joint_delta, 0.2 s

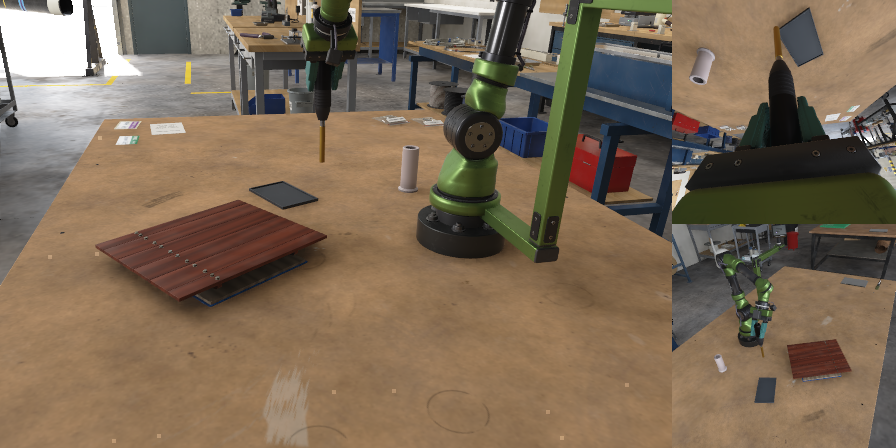R joints 8 -16 -10 123 -59 78 60, 236 -203 275, 1 -54 -84, 100 5 -2, 38. Camera 472 911 459, -22 -89 -40, -97 23 2

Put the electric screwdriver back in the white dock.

R551491478501472552535462
